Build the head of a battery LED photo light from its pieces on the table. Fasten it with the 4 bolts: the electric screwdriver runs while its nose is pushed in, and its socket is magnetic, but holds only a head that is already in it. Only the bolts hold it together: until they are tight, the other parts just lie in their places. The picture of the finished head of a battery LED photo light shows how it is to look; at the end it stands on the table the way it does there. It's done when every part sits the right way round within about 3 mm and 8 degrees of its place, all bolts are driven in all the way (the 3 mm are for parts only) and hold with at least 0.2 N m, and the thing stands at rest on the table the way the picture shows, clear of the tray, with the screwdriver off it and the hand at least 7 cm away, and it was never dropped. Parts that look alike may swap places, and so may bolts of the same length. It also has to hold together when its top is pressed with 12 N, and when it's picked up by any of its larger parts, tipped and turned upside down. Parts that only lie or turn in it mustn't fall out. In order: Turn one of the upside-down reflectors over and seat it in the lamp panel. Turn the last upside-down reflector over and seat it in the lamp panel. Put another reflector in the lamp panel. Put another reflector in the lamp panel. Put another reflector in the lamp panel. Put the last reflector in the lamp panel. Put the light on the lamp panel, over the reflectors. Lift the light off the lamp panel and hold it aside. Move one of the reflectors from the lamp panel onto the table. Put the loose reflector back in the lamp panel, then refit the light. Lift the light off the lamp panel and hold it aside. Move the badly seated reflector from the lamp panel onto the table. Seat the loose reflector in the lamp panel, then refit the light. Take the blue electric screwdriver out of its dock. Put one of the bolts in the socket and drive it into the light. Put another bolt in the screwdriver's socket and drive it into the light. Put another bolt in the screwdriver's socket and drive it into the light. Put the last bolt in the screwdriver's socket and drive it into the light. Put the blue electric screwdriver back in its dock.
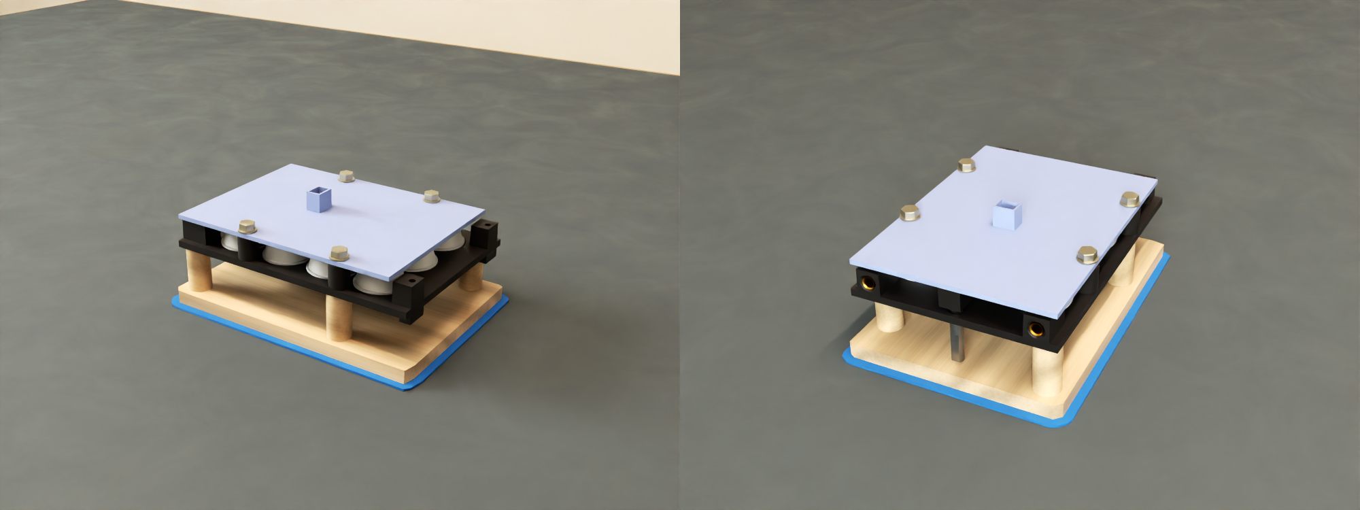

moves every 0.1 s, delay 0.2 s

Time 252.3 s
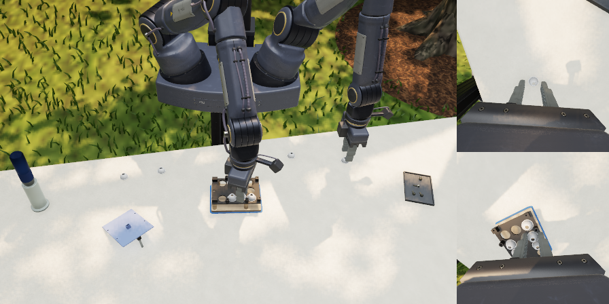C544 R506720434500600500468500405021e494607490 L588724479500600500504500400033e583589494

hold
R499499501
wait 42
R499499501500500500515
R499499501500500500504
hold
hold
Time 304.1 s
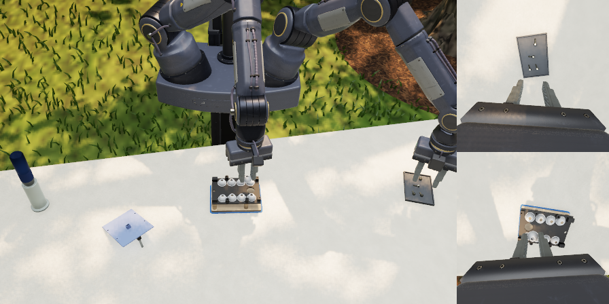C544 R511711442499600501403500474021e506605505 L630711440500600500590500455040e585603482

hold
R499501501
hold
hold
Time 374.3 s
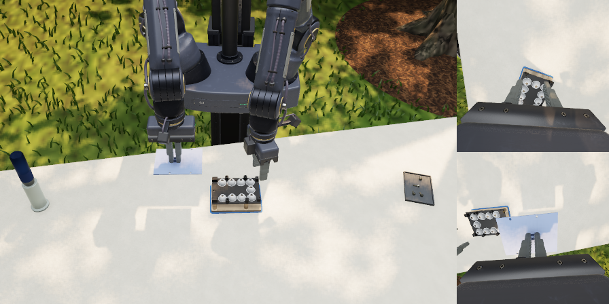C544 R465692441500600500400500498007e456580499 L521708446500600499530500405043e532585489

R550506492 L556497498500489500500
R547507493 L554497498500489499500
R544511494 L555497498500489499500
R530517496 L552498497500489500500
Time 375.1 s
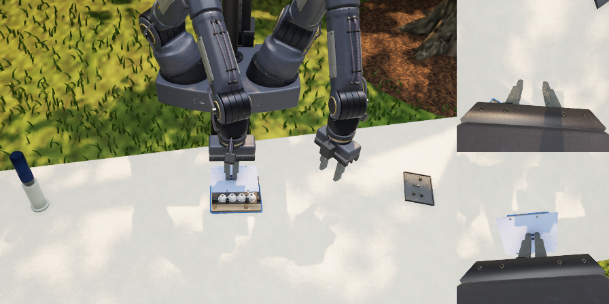C544 R500703436500600500400500498007e477593492 L568706443499600500560500420040e557584489

L552497498499489500500
L552497498500489500500
L551498498500489499500
L550498498500489499500
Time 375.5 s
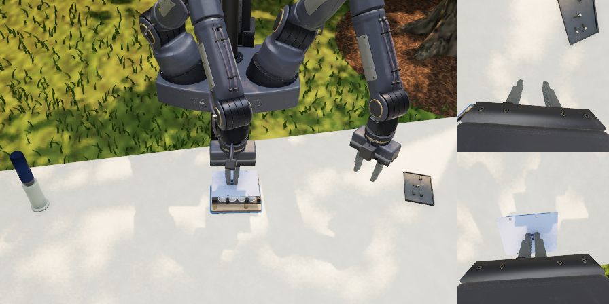C544 R500706436500600500400500498007e478595490 L591706442499600499572500431040e568587488

L552498498500489500500e520516492
Re503501501 L553499498500490500500
L548501498500490499500
L538505500500490499500
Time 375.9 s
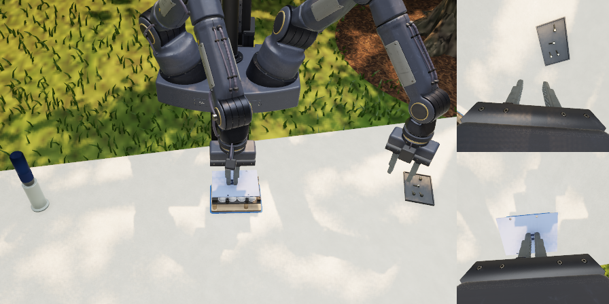C544 R500706436500600500400500498007e478595490 L614705440500600500582500443040e577592486

L526509501499492500500
L514513500499495500500
L505513500500497499500
L499508500
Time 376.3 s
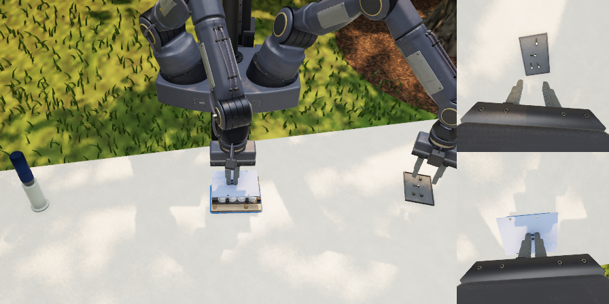C544 R500706436500600500400500498007e479595490 L629708440500600500589500454040e584600483

hold
L499499501
hold
hold
hold
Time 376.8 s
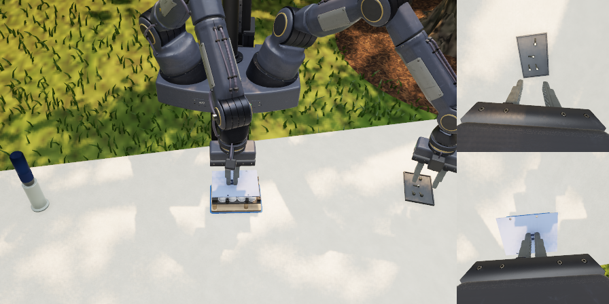C544 R500706436500600500400500498007e479595490 L630712440501600500590499456040e585603482

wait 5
R499500503
R499502511
R499504517499500500500
R499506515
R500505509
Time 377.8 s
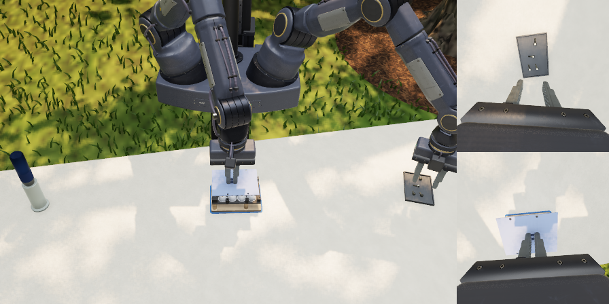C544 R499707438500600500400500498007e479595491 L630712440501600500590499456040e585603482

R500503505
hold
hold
hold
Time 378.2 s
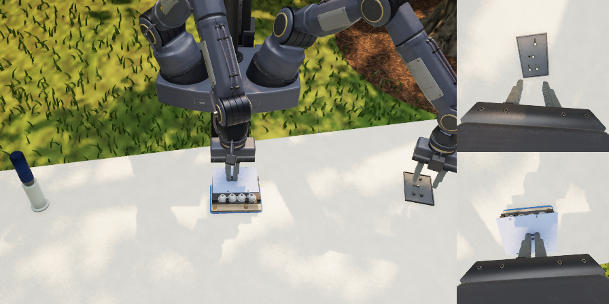C544 R500709442500600499400500498007e480594493 L630712440501600500590499456040e585603482

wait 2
R499502501500501500500
R499504501
R499504501
R499502501
R499501501
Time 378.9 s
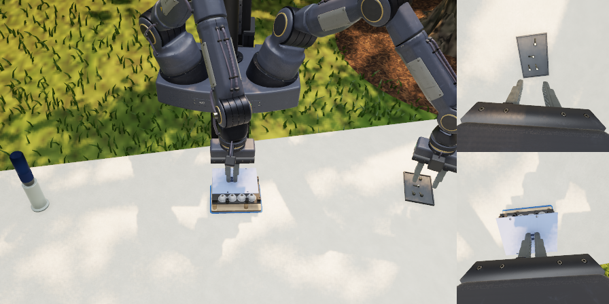C544 R500711442500600499400500499007e480594492 L630712440501600500590499456040e585603482

R498501501
hold
R498500500
R499500499
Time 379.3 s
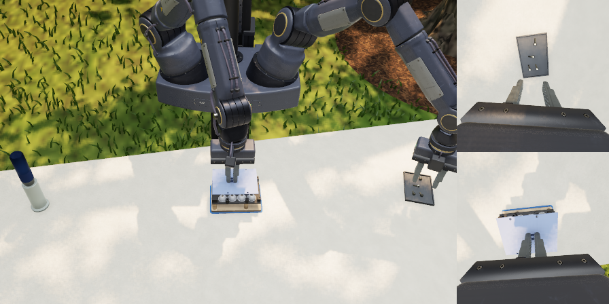C544 R499711442499600499400499499007e481595492 L630712440501600500590499456040e585603482

R500500499
R501500500
R502500502
R501500503
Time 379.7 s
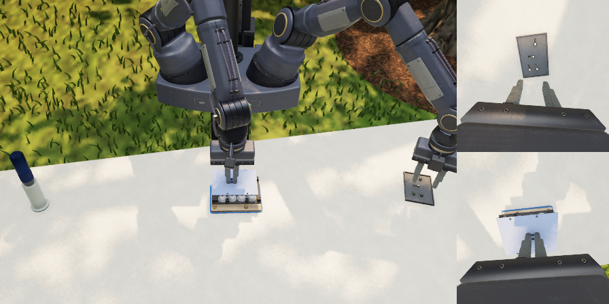C544 R499711441500600500400500499007e480595491 L630712440501600500590499456040e585603482

R499500503
R498500503
R497501502
R497501501
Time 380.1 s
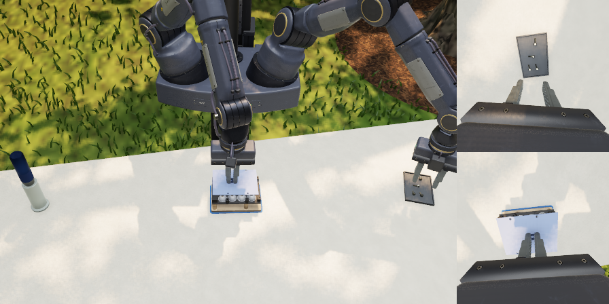C544 R500712442499600499400499499007e481595492 L630712440501600500590499456040e585603482

R498501500
R499501500
R500501500
R500500501
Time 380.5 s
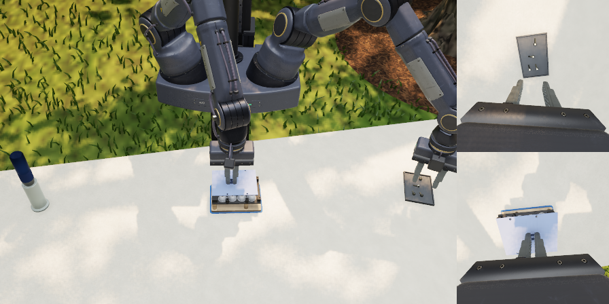C544 R499712442500600499400500499007e480595491 L630712440501600500590499456040e585603482

R500499501
hold
hold
Re488500493
hold
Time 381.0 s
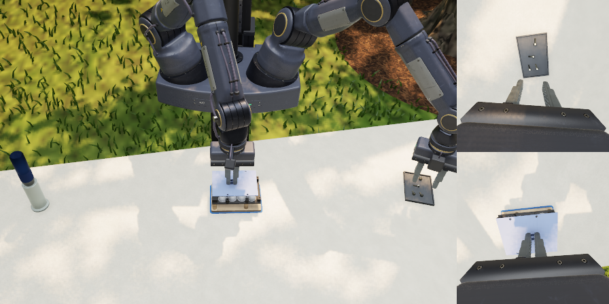C544 R499713441500600499400500499007e481596491 L630712440501600500590499456040e585603482

R499500501
R499504501
R499507501
R499507501
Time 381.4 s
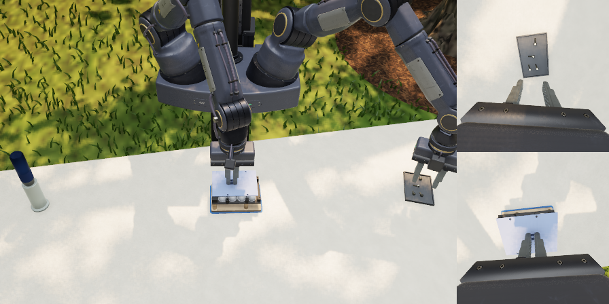C544 R499713441500600499400500499007e478596489 L630712440501600500590499456040e585603482

R500505501
hold
R499501501
hold
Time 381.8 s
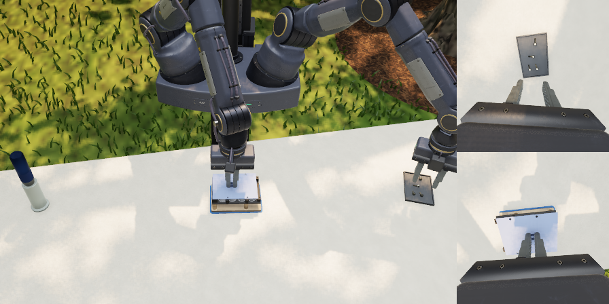C544 R500716442500600499400500499007e478597488 L630712440501600500590499456040e585603482

hold
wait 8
R499502501
R499503501500500499500
R500503502
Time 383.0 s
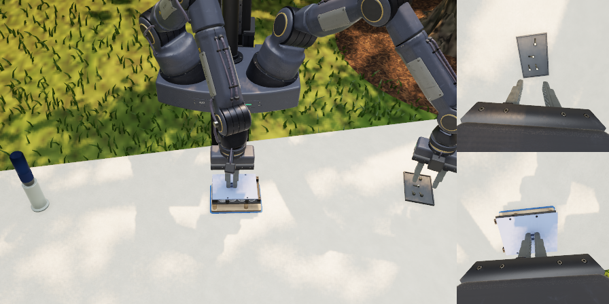C544 R499716442500600499400500499007e478598488 L630712440501600500590499456040e585603482

hold
R499501503
hold
R498501502
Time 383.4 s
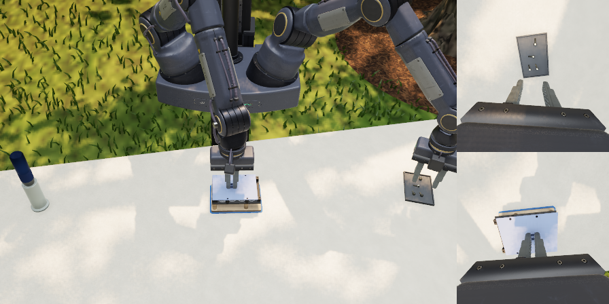C544 R499717442500600499400500499007e478598488 L630712440501600500590499456040e585603482

R498501501500500500500
R498501500
R499501499
R500501499
hold
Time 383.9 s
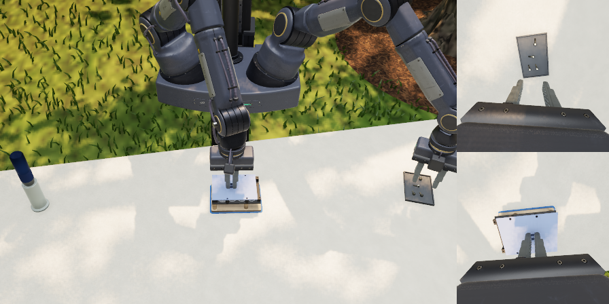C544 R499717442500600499400500499007e478598488 L630712440501600500590499456040e585603482

R501500500
R502500501
R501501502
R501501503
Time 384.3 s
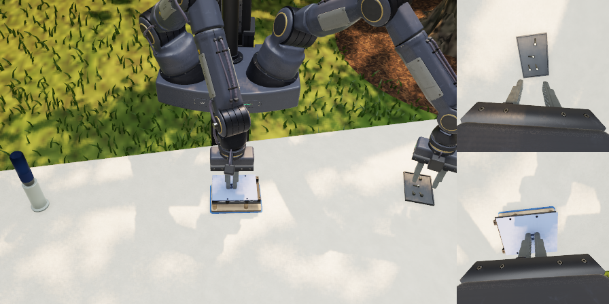C544 R499717441500600500400500499007e478598487 L630712440501600500590499456040e585603482

R500500504
R499500503
R498501502
hold
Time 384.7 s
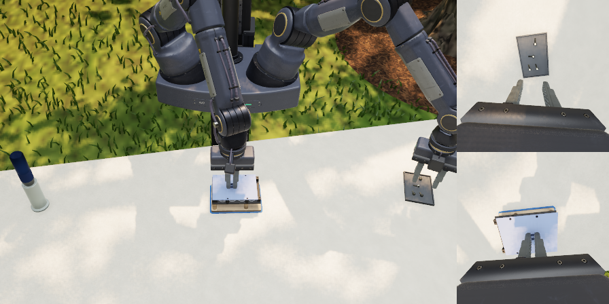C544 R499717442500600499400500499007e479598488 L630712439501600500590499456040e585603482

R498501501
R498501500
R499501499
hold
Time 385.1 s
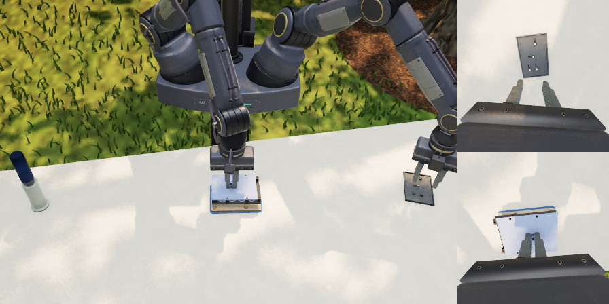C544 R499717442500600499400500499007e478598488 L630711440501600500590499456040e586603482

R500500500
R501500501
hold
R500501502
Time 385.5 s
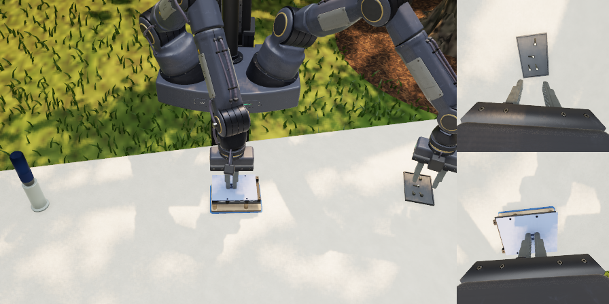C544 R499717441500600500400500499007e478598487 L630712440501600500590499456040e585603482

hold
R499500502
hold
hold
hold
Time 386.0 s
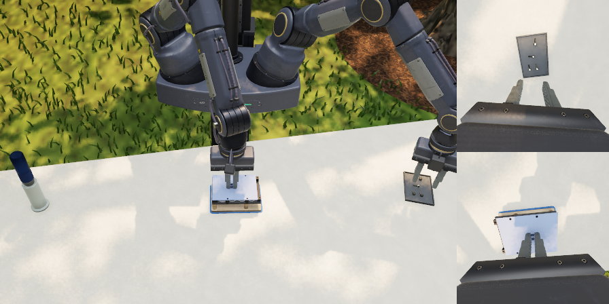C544 R499717441500600499400500499007e478598488 L630712440501600500590499456040e585603482

hold
Re491501494
hold
hold
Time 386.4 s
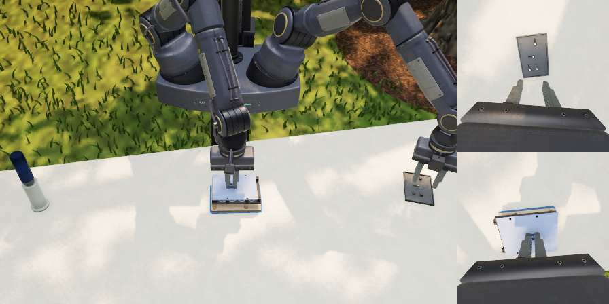C544 R499717442500600499400500499007e478598488 L630712440501600500590499456040e585603482

hold
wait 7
R500500501500500500517
hold
hold
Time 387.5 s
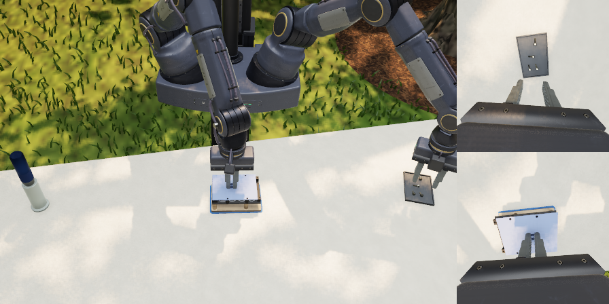C544 R499717442500600499400500499007e476598486 L630712440501600500590499456040e586603482

hold
hold
hold
hold
